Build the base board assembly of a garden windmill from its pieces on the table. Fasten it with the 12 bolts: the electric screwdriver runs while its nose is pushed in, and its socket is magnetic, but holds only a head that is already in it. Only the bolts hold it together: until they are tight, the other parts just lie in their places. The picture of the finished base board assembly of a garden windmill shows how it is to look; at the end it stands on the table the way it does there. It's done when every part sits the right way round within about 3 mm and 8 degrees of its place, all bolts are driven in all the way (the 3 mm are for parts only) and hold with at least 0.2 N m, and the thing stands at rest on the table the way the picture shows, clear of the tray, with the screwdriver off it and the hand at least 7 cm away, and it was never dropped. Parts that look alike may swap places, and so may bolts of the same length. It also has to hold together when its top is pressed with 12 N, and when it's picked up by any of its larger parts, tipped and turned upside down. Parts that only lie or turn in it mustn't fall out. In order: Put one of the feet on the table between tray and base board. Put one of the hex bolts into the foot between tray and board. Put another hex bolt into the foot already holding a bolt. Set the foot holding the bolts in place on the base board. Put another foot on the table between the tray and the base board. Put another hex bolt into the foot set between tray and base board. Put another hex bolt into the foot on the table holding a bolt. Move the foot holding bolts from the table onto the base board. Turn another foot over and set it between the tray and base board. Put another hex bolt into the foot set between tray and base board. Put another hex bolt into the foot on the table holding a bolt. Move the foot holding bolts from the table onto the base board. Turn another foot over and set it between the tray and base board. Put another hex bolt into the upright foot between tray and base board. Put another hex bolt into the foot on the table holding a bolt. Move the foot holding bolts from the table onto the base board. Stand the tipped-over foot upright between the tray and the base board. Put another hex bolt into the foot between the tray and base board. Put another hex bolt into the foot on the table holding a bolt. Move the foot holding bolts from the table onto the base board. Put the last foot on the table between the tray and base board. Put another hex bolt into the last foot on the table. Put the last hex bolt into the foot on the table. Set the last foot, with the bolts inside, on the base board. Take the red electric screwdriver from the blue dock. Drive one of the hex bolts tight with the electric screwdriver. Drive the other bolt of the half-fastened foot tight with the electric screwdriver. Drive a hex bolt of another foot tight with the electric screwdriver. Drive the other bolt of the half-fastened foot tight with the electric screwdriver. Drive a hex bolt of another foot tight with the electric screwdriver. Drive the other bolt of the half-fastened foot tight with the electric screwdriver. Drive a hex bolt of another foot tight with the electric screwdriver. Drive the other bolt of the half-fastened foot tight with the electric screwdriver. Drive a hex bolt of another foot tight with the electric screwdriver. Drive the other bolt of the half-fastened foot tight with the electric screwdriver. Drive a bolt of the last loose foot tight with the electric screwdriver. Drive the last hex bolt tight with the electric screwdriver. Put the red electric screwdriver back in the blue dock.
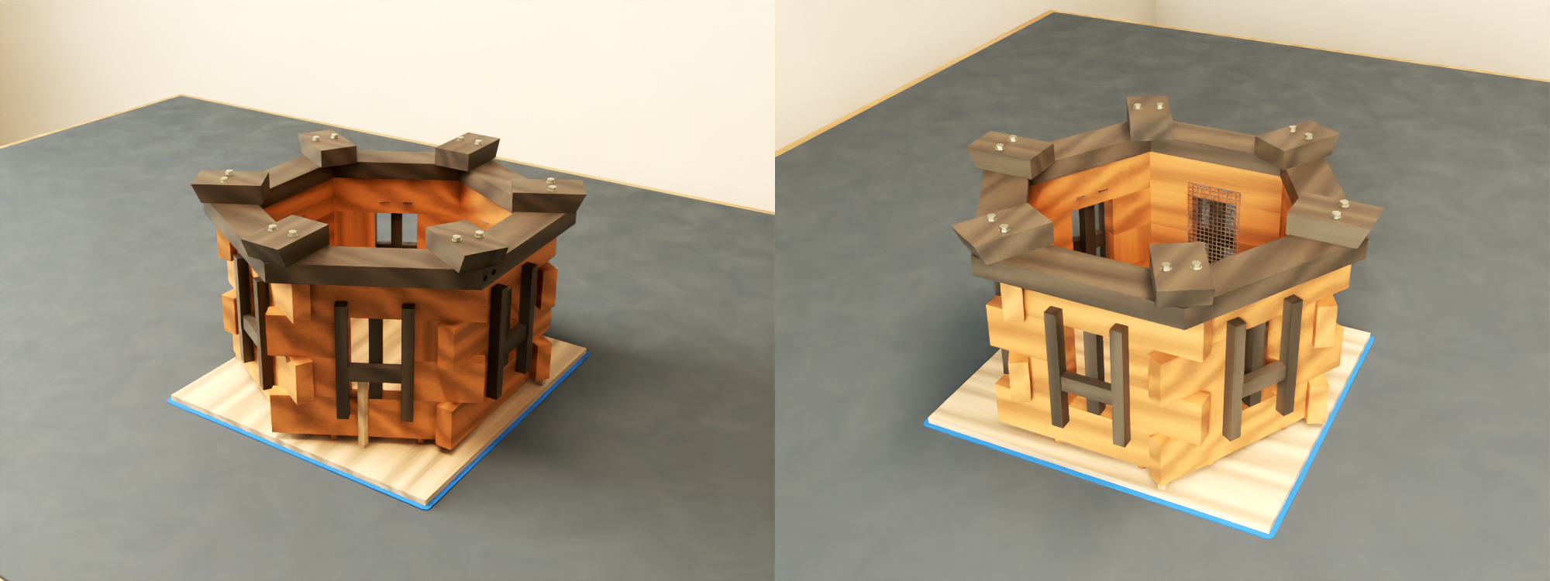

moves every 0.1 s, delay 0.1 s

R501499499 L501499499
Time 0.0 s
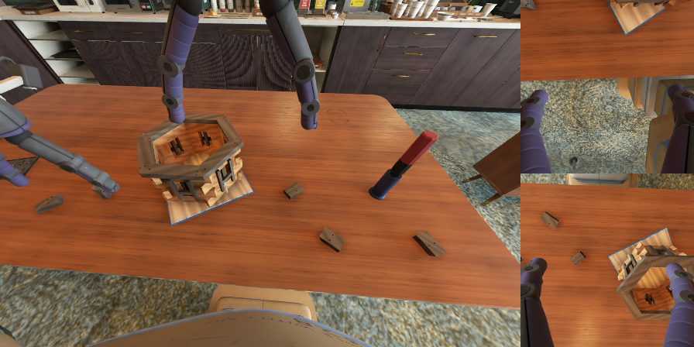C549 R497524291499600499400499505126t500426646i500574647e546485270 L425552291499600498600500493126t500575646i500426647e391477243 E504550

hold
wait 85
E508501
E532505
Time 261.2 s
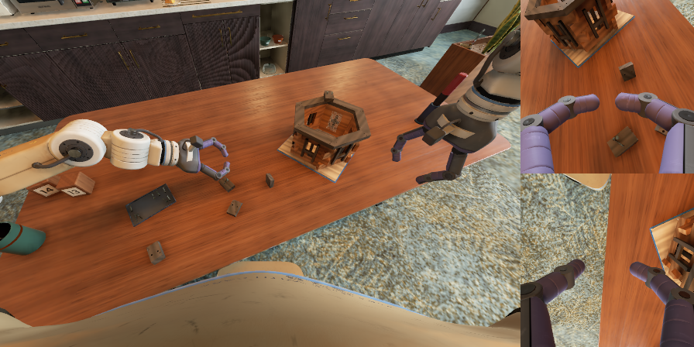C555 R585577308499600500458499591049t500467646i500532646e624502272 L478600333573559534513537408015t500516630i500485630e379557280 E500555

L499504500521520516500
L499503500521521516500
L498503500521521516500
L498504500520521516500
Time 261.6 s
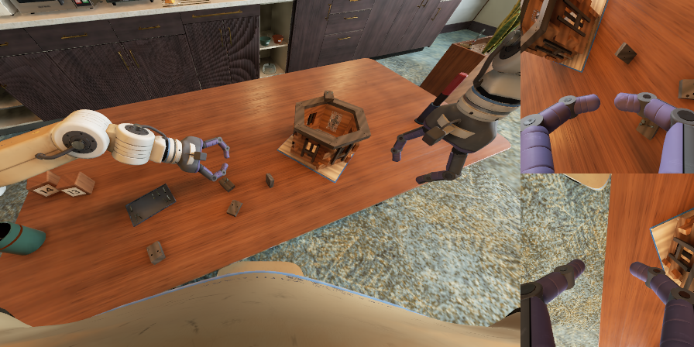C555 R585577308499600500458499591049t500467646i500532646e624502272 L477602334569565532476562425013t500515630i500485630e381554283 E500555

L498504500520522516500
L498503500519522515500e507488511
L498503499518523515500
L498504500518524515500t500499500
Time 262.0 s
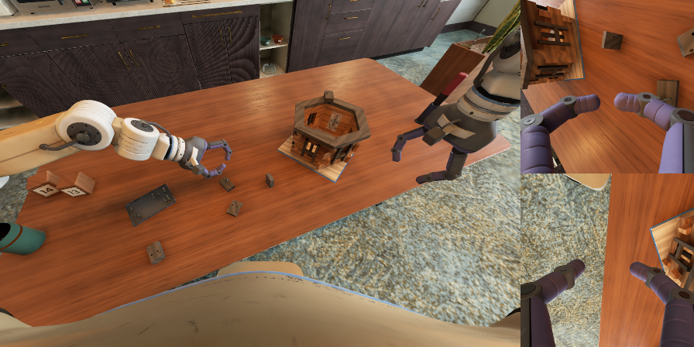C555 R585577308499600500458499591049t500467646i500532646e624502272 L477604334563571531442570457013t500515630i500486630e384550287 E500555

L498504500518524515500
L498503500517524515500
L498503499517525514500
L498503500517526514500i500501500
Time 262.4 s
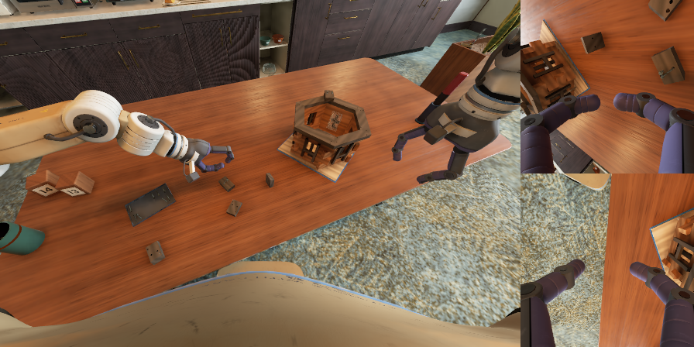C555 R585577308499600500458499591049t500467646i500532646e624502272 L476606334558577528421561499012t500514630i500486630e387546290 E500555

L498504499516526514500
L498504499515526514500
L498504499514527514500
L498504500514527513500
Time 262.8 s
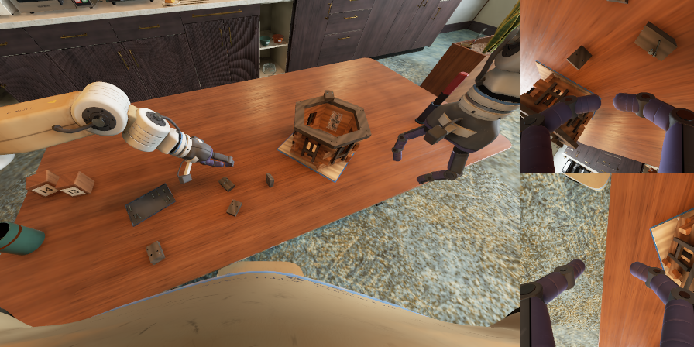C555 R585577308499600500458499591049t500467646i500532646e624502271 L475608333552582525418540542011t500514630i500486630e391543293 E500555

L498503500514527513500e512488508
L498503500513528513500
L498503500513529512500
L498506499512528512500t500499500i500501500
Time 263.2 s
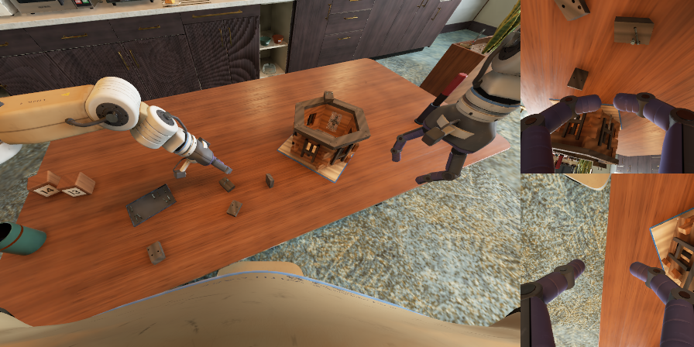C555 R585578308499600500458499591049t500467646i500532646e624503272 L474612334546586521438515577011t500514630i500486630e395540296 E500555

L498504500511529512500t500498499i500503499
L498503500511530512500t500499500i500501500
L498503500510530511500
L498504499510530511500
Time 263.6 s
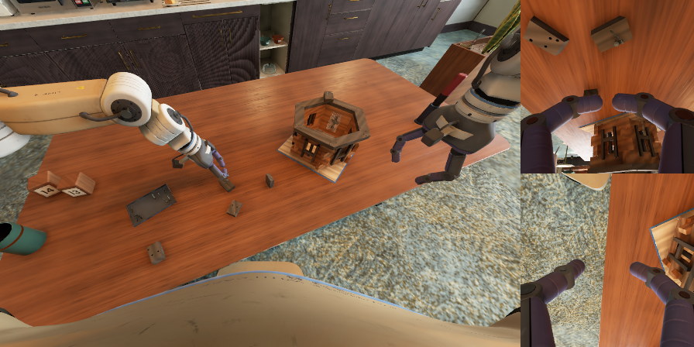C555 R585578308499600500458499591049t500467646i500532646e624503272 L473614334539590517475493597008t500513630i500488630e400537299 E500555

L498504499509530511500e515489507
L497504500509531511500
L498504500508531510500
L499502501507531509500
